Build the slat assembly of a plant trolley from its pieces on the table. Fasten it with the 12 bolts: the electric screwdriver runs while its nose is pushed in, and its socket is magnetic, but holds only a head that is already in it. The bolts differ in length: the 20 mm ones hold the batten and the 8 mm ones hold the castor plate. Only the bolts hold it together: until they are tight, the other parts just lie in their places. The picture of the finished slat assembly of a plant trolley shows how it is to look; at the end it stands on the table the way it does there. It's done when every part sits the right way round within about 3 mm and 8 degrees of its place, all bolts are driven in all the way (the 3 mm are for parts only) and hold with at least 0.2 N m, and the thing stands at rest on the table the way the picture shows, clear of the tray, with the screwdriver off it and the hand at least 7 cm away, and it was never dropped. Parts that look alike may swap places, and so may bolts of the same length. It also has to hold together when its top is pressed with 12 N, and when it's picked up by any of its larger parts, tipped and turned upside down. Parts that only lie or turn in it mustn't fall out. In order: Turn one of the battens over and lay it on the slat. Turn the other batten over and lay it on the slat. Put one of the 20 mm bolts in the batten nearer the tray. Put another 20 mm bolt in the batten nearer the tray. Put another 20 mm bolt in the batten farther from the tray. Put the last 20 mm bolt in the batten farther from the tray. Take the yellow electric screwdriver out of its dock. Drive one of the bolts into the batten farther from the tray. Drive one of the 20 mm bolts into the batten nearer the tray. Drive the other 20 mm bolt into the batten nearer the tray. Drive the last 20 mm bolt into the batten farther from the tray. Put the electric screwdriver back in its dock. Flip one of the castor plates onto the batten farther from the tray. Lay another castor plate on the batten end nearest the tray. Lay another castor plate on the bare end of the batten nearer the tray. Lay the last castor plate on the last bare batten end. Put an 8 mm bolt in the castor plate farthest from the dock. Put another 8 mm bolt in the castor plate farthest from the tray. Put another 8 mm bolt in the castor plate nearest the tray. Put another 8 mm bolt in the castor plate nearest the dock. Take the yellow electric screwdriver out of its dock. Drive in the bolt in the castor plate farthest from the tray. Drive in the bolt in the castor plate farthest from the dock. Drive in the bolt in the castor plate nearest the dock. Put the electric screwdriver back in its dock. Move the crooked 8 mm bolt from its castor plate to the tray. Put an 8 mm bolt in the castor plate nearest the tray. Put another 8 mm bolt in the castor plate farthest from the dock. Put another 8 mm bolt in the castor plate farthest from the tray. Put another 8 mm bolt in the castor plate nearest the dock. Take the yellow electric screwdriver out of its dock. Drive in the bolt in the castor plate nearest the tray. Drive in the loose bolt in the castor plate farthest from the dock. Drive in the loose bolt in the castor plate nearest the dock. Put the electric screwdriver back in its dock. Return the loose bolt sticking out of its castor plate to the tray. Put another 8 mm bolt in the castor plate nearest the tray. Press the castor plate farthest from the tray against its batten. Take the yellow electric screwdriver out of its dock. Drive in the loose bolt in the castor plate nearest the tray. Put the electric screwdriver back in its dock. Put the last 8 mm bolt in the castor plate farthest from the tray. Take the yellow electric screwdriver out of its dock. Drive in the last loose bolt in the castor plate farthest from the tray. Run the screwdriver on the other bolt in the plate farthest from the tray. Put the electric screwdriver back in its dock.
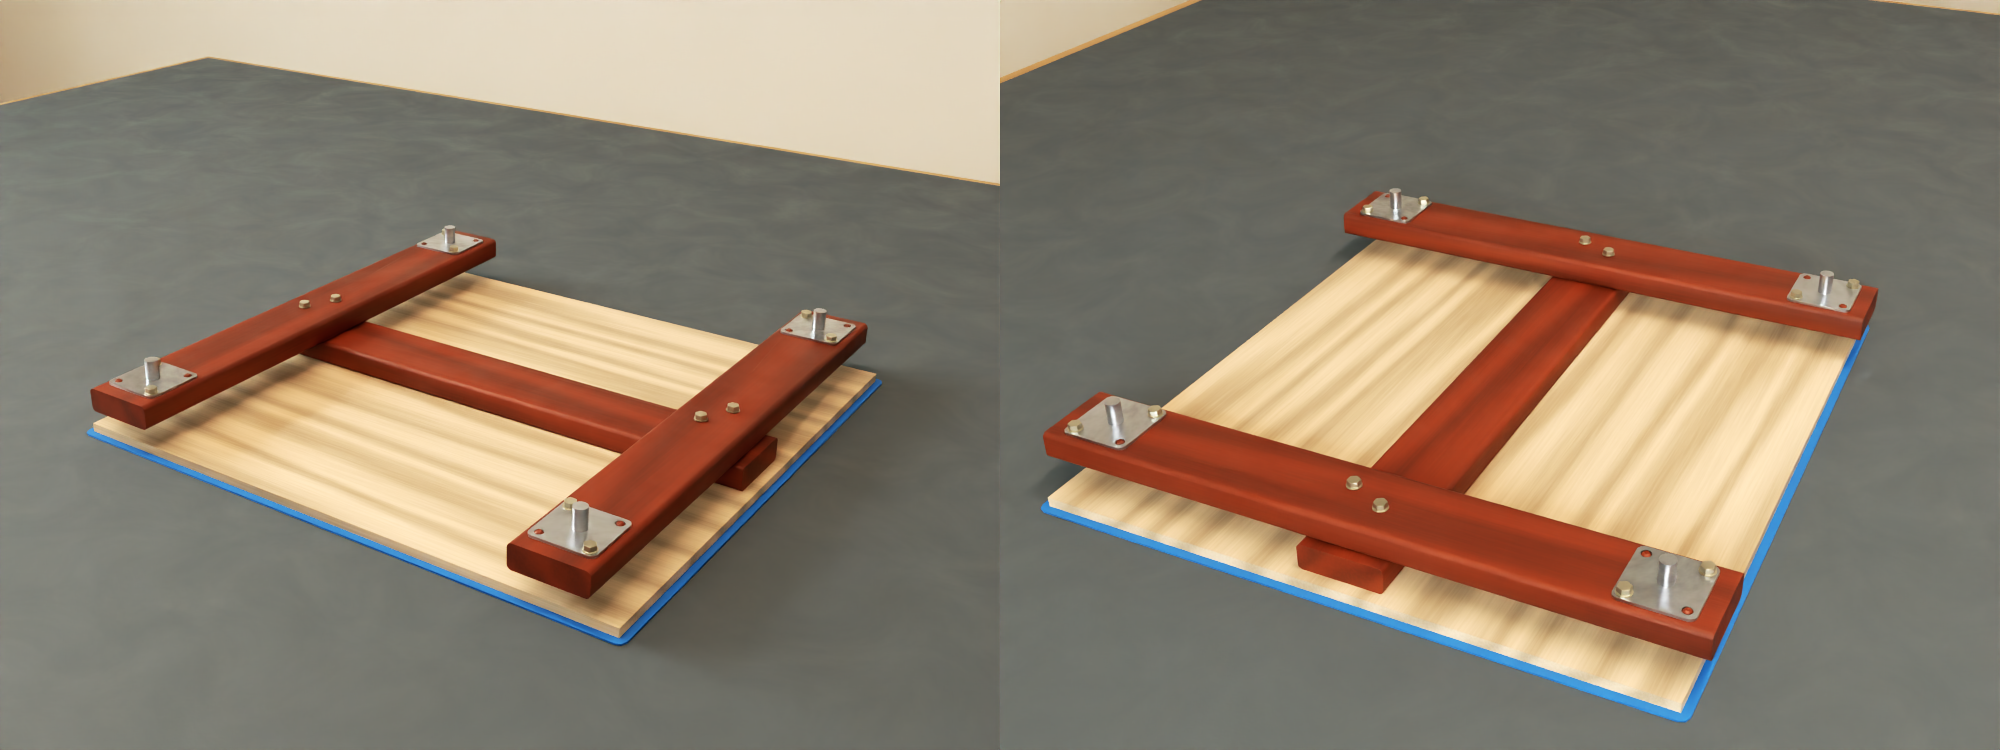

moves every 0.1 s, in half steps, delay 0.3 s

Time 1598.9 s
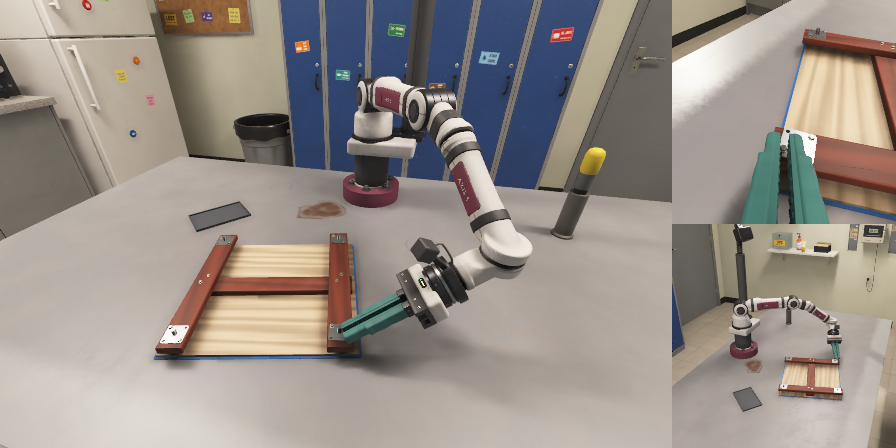C531 R501597330414549487485500599006

hold
hold
hold
hold
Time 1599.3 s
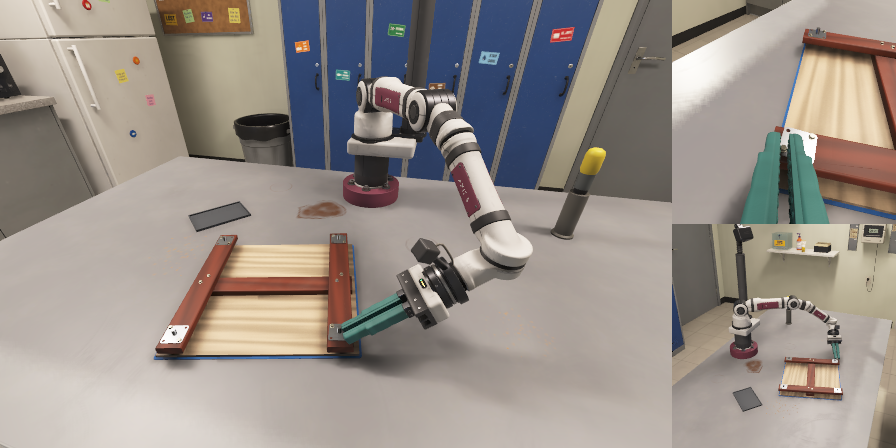C531 R501597329414549487485500599006

hold
hold
hold
hold
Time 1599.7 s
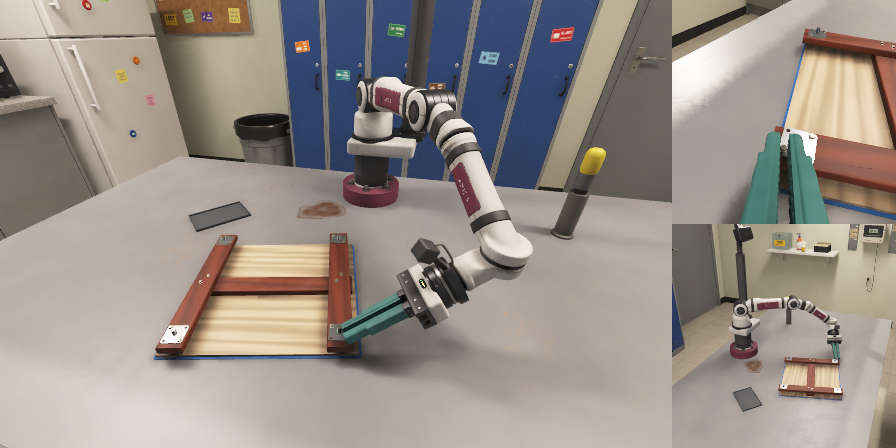C531 R501597329414549487485500599006

hold
hold
hold
hold
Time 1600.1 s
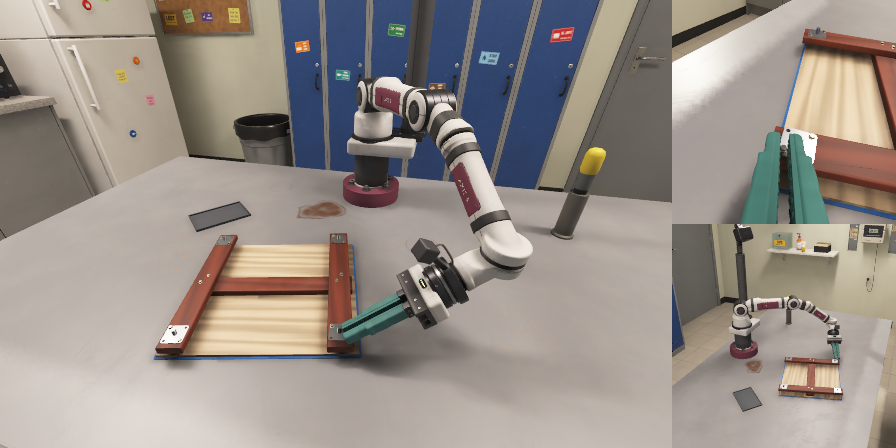C531 R501597329414549487485500599006

hold
hold
hold
hold
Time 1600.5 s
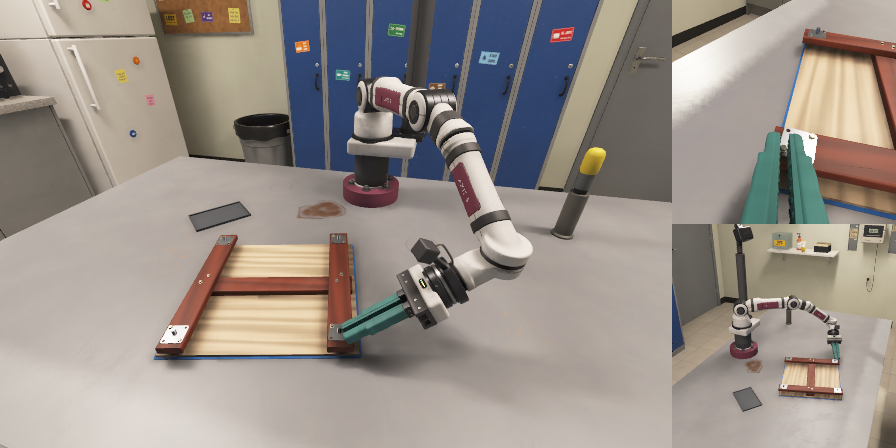C531 R501597329414549487485500599006

hold
hold
hold
hold
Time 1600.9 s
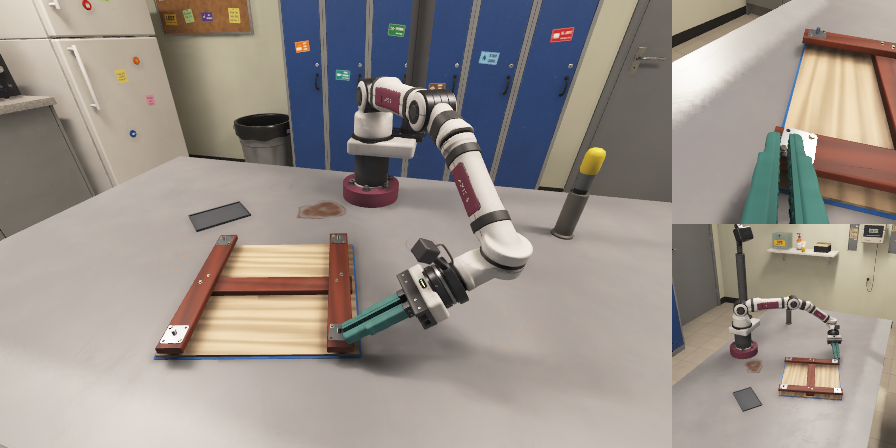C531 R501597329414549487485500599006

hold
hold
hold
hold
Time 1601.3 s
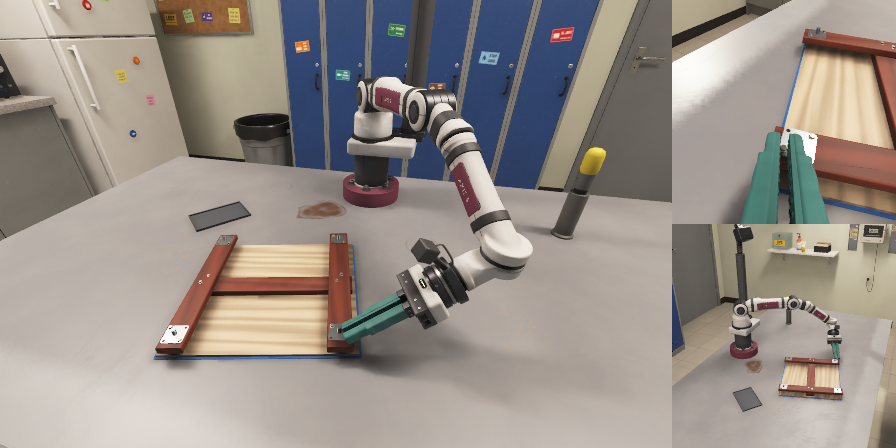C531 R501597329414549487485500599006

hold
hold
hold
hold
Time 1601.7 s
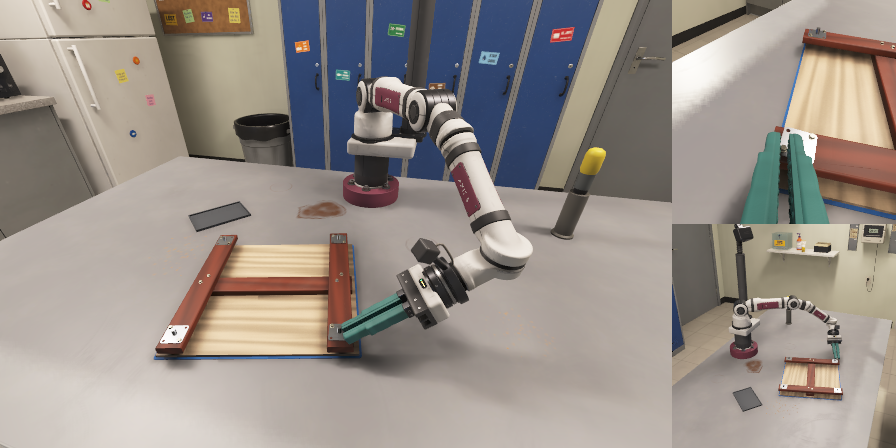C531 R501597329414549487485500599006

hold
hold
hold
hold
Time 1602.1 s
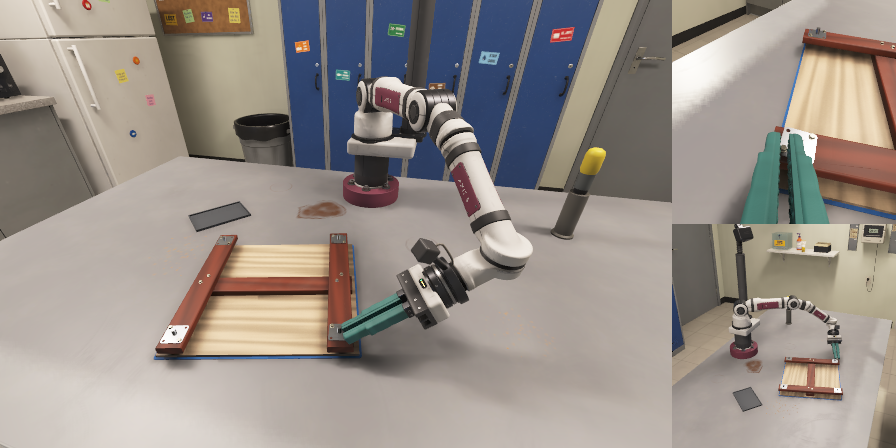C531 R501597329414549487485500599006

hold
hold
hold
hold
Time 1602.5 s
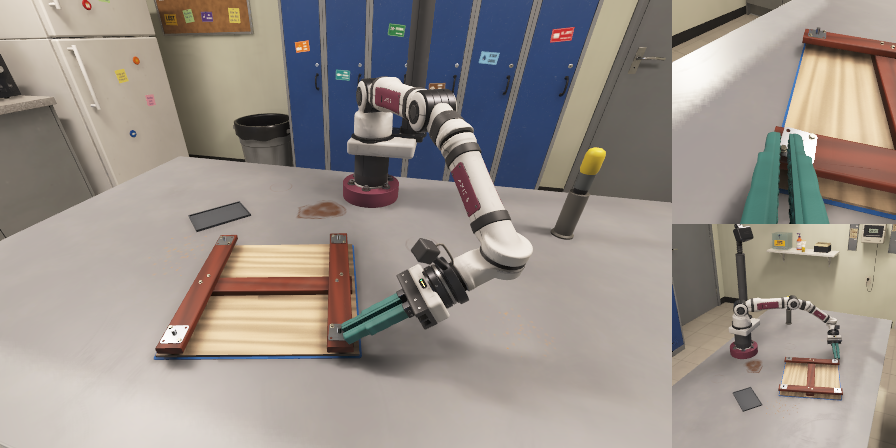C531 R501597329414549487485500599006

hold
hold
hold
hold
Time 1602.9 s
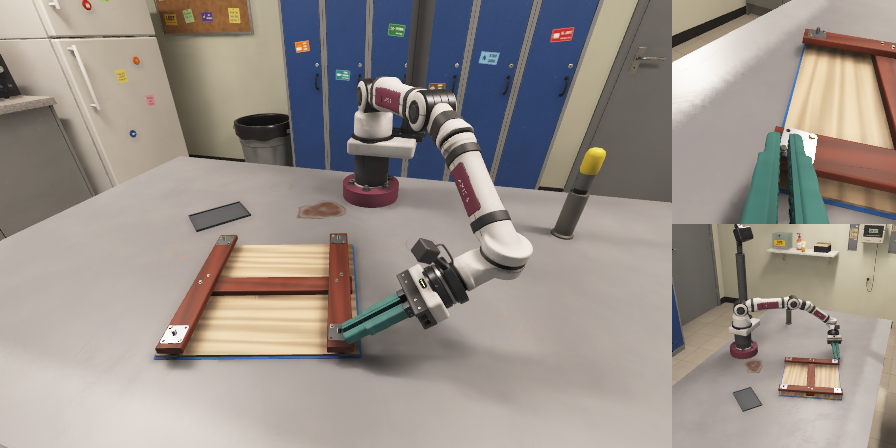C531 R501597329414549487485500599006

hold
hold
hold
hold
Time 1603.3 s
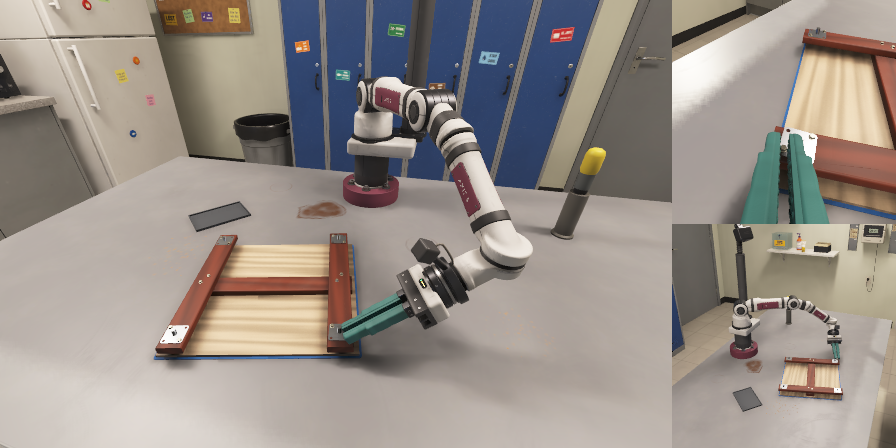C531 R502597329414549487485500599006

hold
hold
hold
hold
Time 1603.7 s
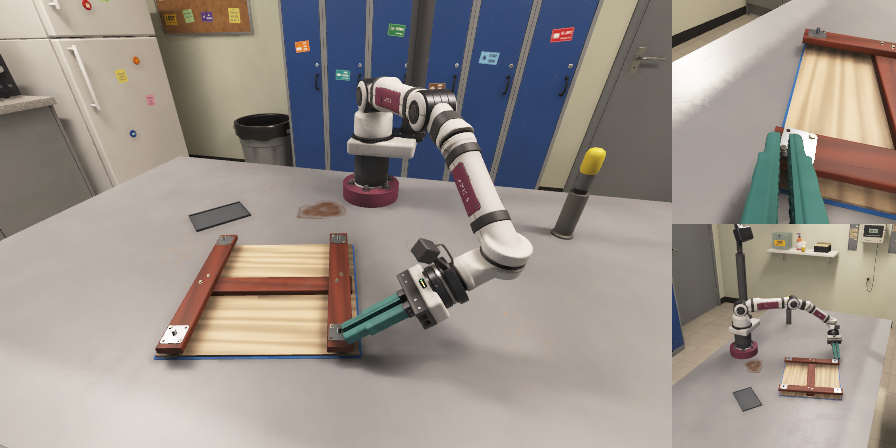C531 R502597329414549487485500599006

R502500498
R502502498
hold
R500502498
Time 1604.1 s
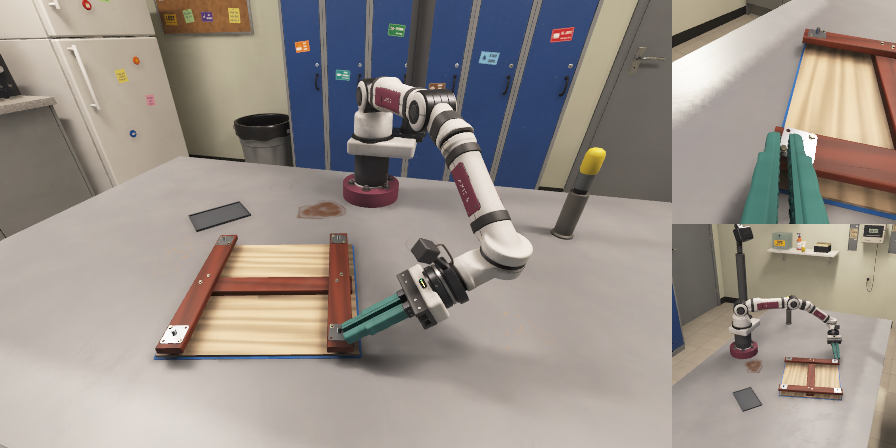C531 R502597329414549487486500599006

hold
R500502500
hold
hold
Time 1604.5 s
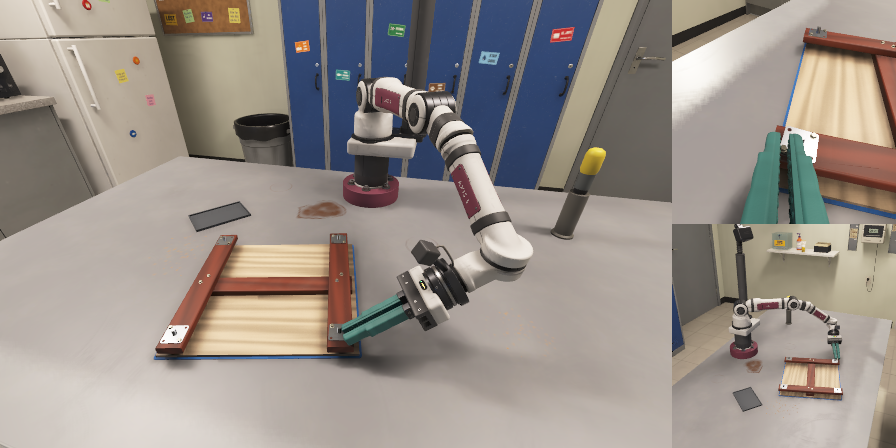C531 R501598329414549487486500599006

hold
hold
hold
hold
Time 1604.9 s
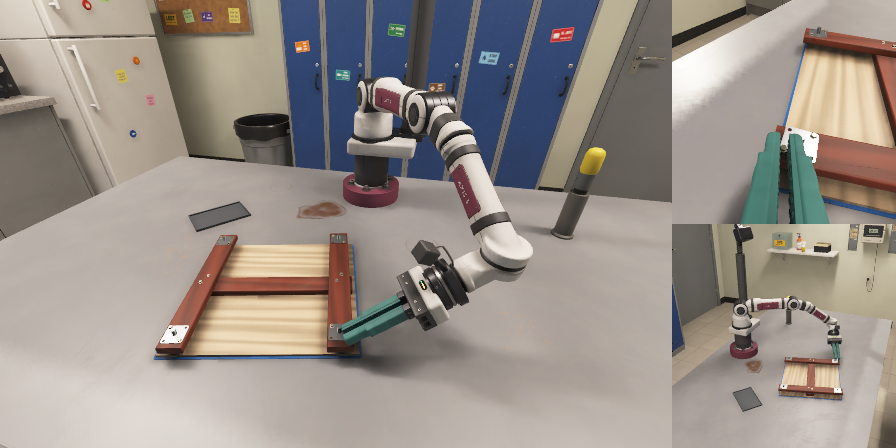C531 R501598329414549487485500599006

R502502502
hold
hold
R500502500
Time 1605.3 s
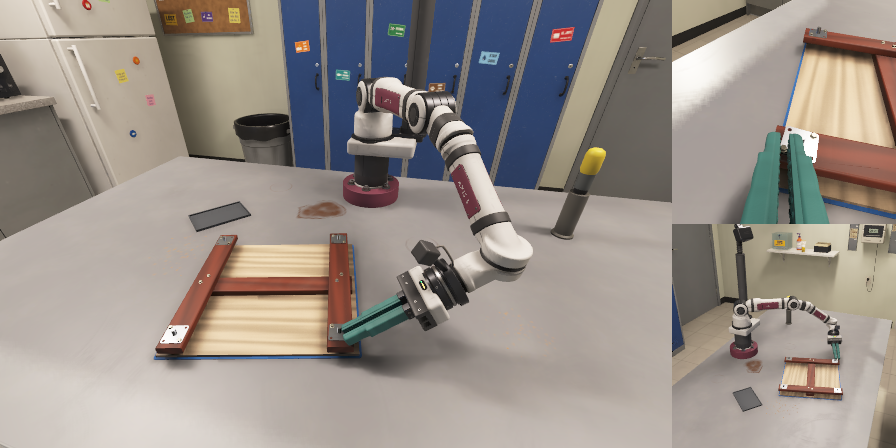C531 R502598329414549487485500599006

hold
hold
hold
hold
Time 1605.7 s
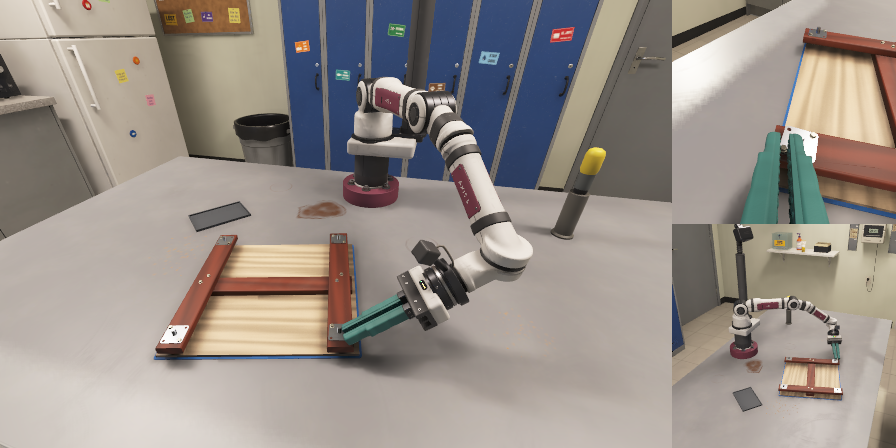C531 R502598329414549487485500599006

hold
R500502500500500500500
hold
hold
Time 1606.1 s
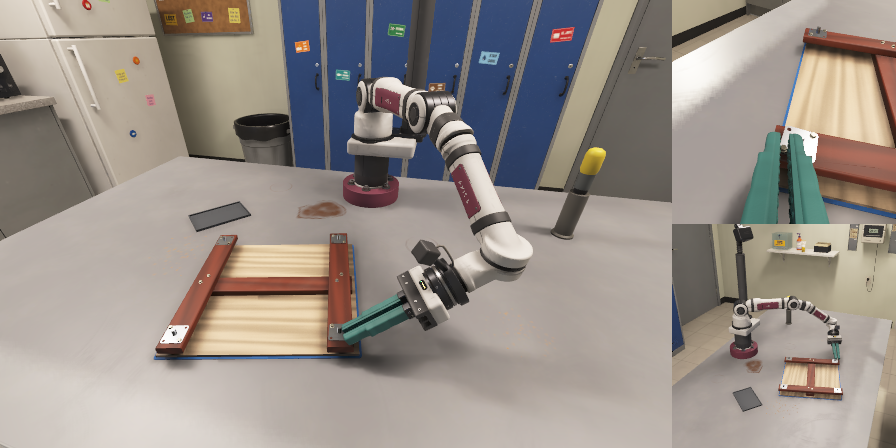C531 R502598329414549487485500599006

hold
hold
hold
hold
